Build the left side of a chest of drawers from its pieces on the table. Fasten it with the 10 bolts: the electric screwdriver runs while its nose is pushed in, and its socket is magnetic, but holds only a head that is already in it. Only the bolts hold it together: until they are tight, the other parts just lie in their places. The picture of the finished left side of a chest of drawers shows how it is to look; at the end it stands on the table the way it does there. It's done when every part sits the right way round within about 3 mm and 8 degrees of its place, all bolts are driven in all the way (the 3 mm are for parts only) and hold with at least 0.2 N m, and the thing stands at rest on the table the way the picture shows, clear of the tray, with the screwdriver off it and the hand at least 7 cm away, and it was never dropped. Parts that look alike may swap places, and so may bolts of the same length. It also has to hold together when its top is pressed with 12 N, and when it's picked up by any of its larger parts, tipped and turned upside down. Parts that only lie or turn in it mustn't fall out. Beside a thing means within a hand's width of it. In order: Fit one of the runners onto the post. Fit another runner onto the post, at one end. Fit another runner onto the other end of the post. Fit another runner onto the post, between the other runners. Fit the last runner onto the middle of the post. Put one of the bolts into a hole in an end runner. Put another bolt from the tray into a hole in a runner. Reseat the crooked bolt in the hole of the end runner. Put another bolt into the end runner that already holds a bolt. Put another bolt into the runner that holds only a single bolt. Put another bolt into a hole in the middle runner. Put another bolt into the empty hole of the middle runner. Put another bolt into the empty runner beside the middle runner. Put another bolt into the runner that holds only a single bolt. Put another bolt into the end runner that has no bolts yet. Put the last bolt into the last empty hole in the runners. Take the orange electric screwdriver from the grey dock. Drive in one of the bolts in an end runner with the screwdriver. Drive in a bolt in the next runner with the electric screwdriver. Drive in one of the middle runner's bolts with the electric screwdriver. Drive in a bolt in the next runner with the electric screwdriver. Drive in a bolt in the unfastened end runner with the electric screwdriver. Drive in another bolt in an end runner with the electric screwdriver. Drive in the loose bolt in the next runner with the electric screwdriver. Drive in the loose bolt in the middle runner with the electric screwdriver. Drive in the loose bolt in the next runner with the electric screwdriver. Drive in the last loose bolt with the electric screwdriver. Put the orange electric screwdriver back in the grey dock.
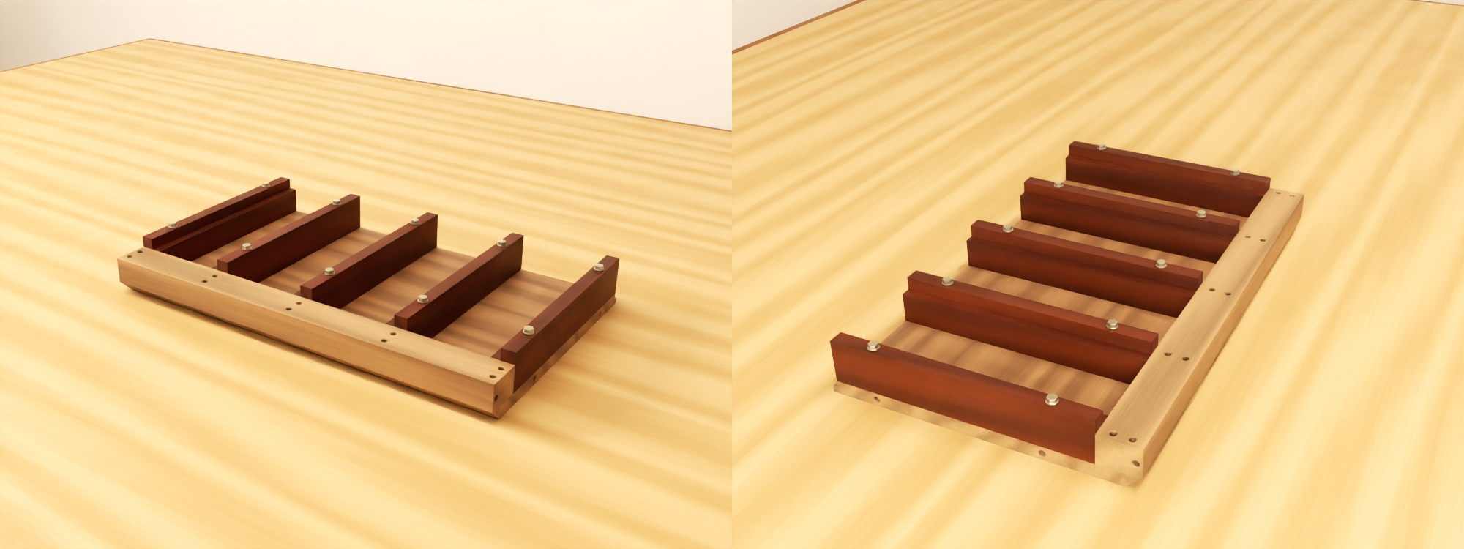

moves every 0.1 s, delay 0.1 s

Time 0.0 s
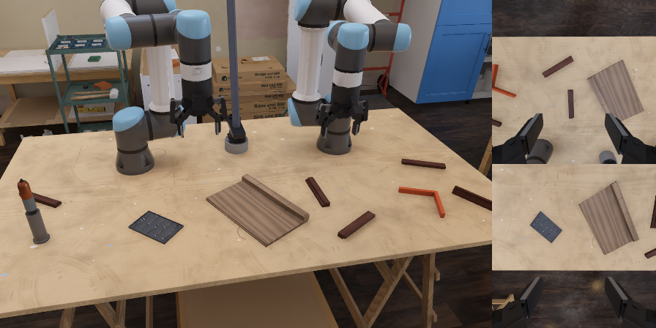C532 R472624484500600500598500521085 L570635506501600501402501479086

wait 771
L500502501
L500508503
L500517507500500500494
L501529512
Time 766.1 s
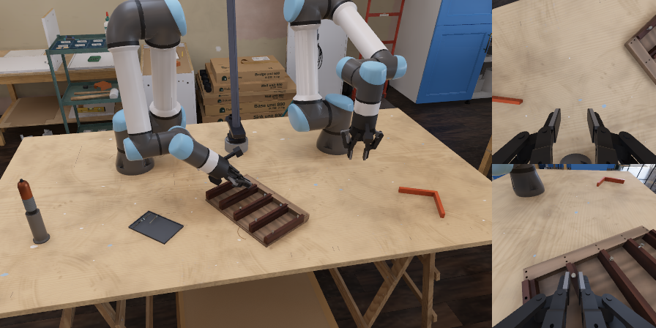C532 R504700537573564524531500405011 L595669535500600500400500505040

hold
hold
hold
hold
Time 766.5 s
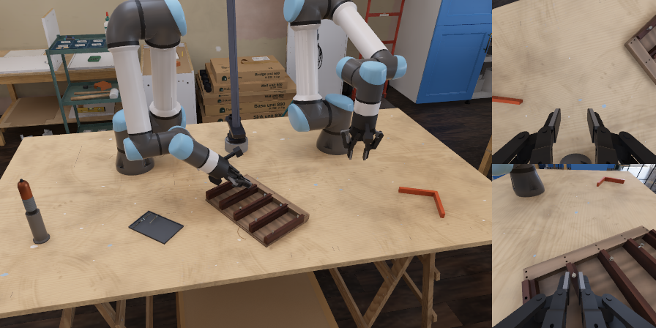C532 R504700537573564524531500405011 L595669535500600500400500505040

hold
hold
hold
hold
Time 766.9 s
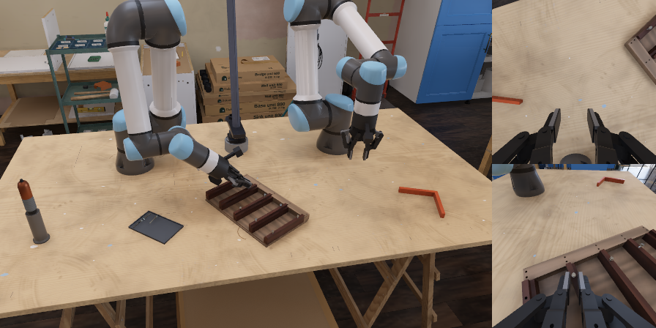C532 R504700537573564524531500405011 L595669535500600500400500505040

hold
hold
hold
hold
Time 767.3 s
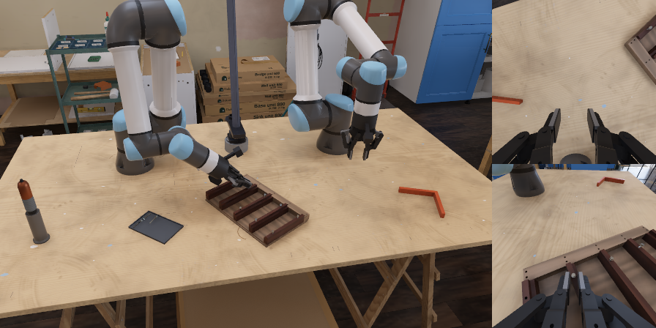C532 R504700537573564524531500405011 L595669535500600500400500505040

hold
hold
hold
hold
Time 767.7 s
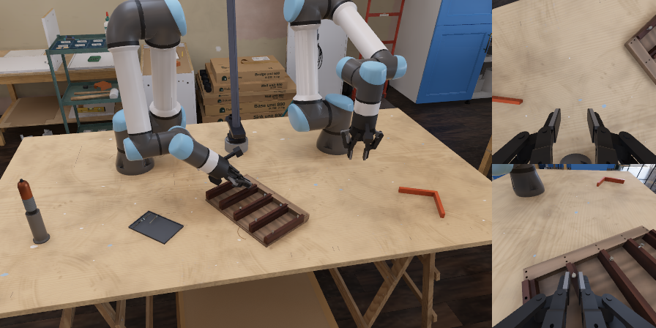C532 R504700537573564524531500405011 L595669535500600500400500505040

hold
hold
hold
hold
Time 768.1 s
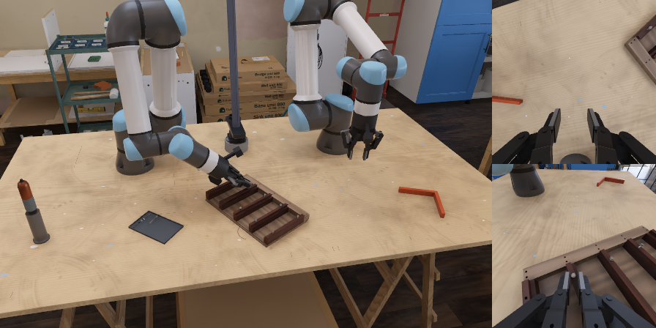C532 R504700537573564524531500405011 L595669535500600500400500505040

hold
hold
hold
hold
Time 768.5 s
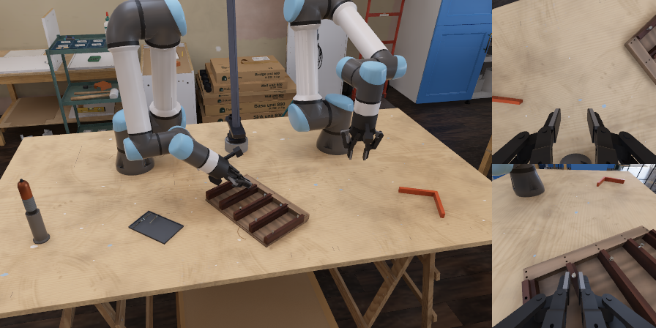C532 R504700537573564524531500405011 L595669535500600500400500505040

hold
hold
hold
hold
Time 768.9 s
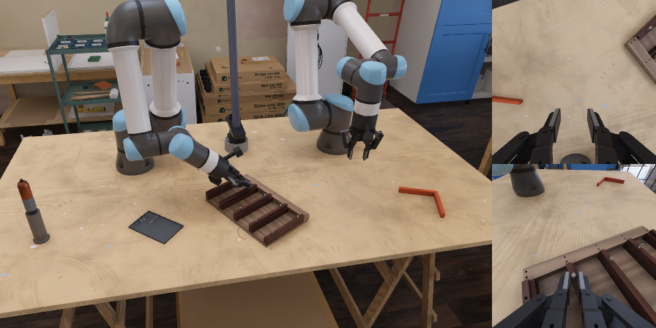C532 R504700537573564524531500405011 L595669535500600500400500505040

hold
hold
hold
hold
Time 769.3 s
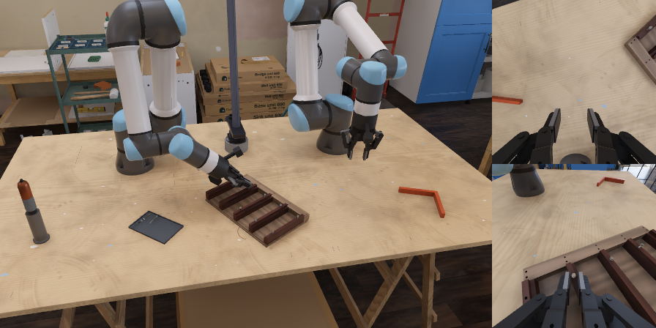C532 R504700537573564524531500405011 L595669535500600500400500505040

hold
hold
hold
hold
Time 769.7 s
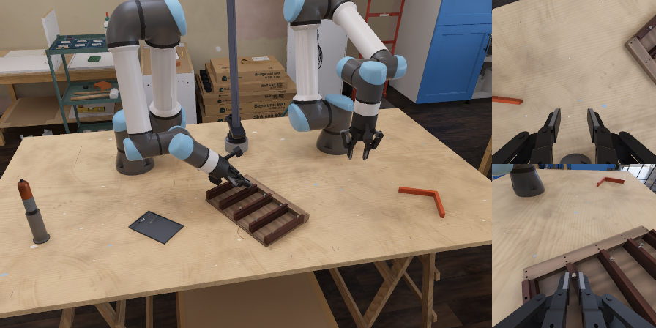C532 R504700537573564524531500405011 L595669535500600500400500505040

hold
hold
hold
hold
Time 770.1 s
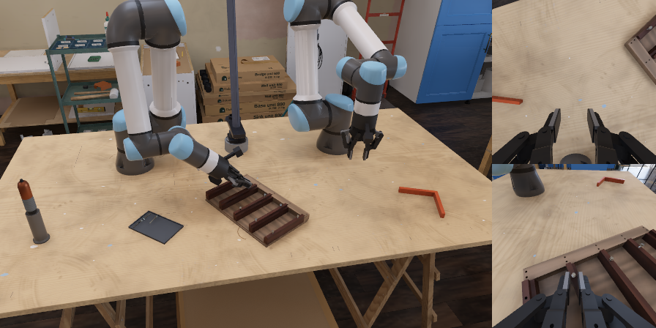C532 R504700537573564524531500405011 L595669535500600500400500505040

hold
hold
hold
hold
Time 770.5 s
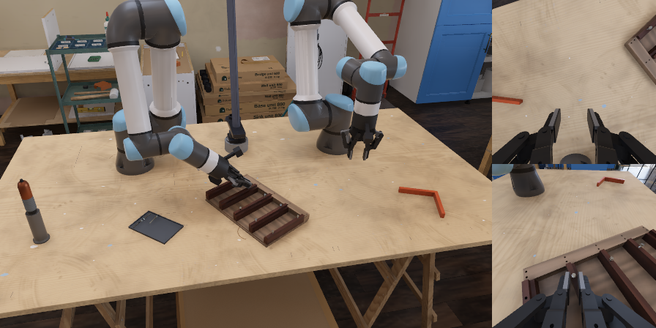C532 R504700537573564524531500405011 L595669535500600500400500505040

hold
hold
hold
hold
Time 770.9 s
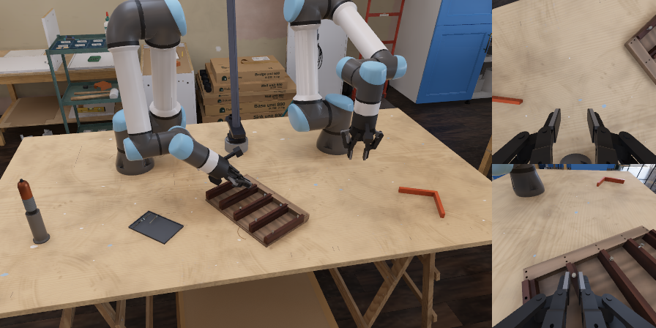C532 R504700537573564524531500405011 L595669535500600500400500505040

hold
hold
hold
hold
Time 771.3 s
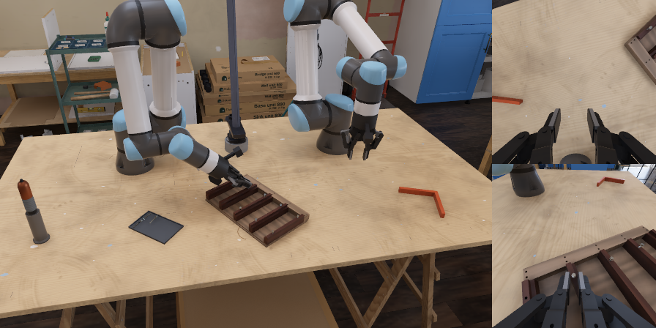C532 R504700537573564524531500405011 L595669535500600500400500505040

hold
hold
hold
hold
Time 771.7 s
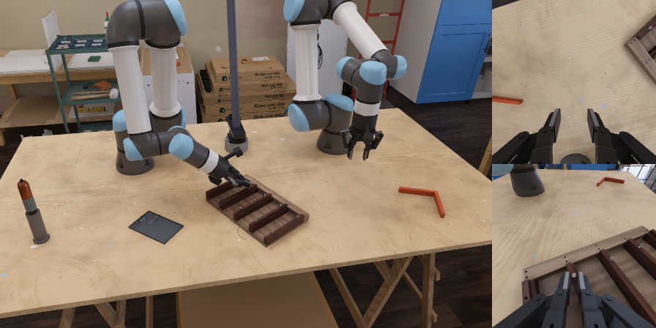C532 R504700537573564524531500405011 L595669535500600500400500505040

R497494500
R493485498
R485478493499499503500
R475475488497497508500
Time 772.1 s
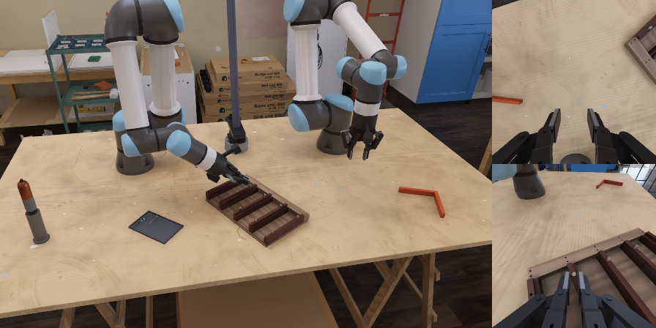C532 R502696537572565524531500405011 L595669535500600500400500505040

R464478485495494515500
R455483482492492521500
R451491481490490526500
R449497479487488530500
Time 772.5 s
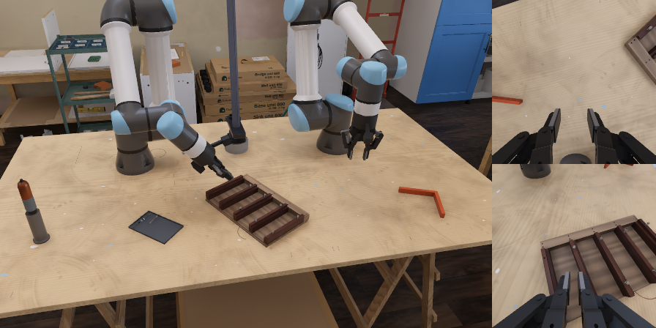C532 R486687530554581523540499408011 L595669535500600500400500505040

R449500478485487531500
R448501477483486532503
R448504476481486532503
R449506476479486531496
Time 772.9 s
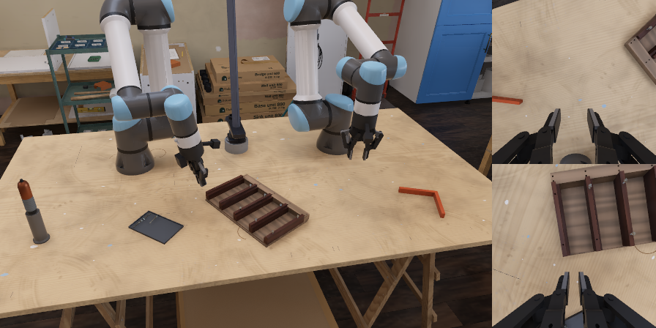C532 R463688520512599508557500418014 L595669535500600500400500505040

R449508474478487529500
R451509474478488526500
R453514476478489523500
R457519479480490520500
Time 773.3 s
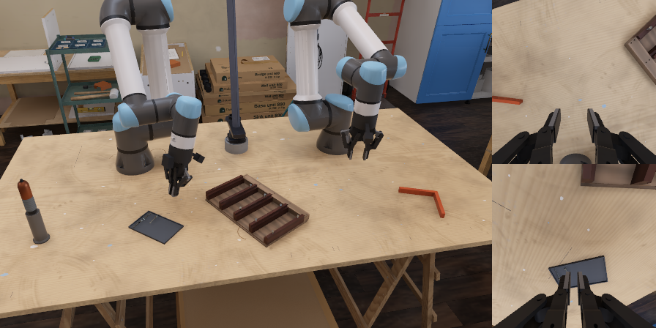C532 R442691509476594477571501430010 L595669535500600499400500505040

R465524484484493515500
R477528489488495511500
R488524494492497507500
R494517498
